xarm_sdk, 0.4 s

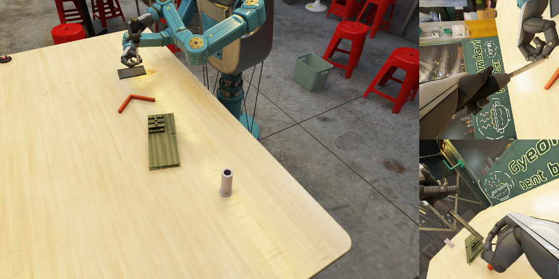R 538 -17 148, -34 92 -19, 94 34 -3, 0, tips 18 39 106, 20 51 108, 7 45 63. L 562 64 293, 52 62 -59, -82 56 -13, 0, tips 68 -95 78, 21 -31 72, 5 -29 62. Base. Camera 839 1181 833, -36 -61 -71, -87 50 1
right.set_servo_cartesian([538.1, -17.3, 147.9, -171.0, -78.6, 101.0])
right.set_gripper_position(0)
right.move_thumb(17.9, 39.1, 106.0)
right.move_index(19.8, 51.1, 108.1)
right.move_middle(6.7, 44.8, 62.7)
left.set_servo_cartesian([562.0, 64.3, 292.5, -167.6, 52.7, -114.5])
left.set_gripper_position(0)
left.move_thumb(67.6, -95.1, 78.2)
left.move_index(20.8, -31.1, 72.0)
left.move_middle(4.7, -29.4, 61.9)
base.move(0.0, 0.0, 0.0)

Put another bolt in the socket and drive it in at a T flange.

right.set_servo_cartesian([537.9, -17.3, 148.1, -171.1, -78.6, 101.1])
right.move_thumb(19.2, 43.9, 103.3)
right.move_index(20.5, 46.3, 104.5)
right.move_middle(6.6, 44.9, 63.3)
left.set_servo_cartesian([556.0, 77.2, 289.5, -161.5, 47.9, -109.6])
left.move_thumb(64.7, -95.6, 79.9)
left.move_index(21.1, -31.4, 64.8)
left.move_middle(5.3, -34.9, 57.4)
base.move(0.1, 0.0, 0.0)
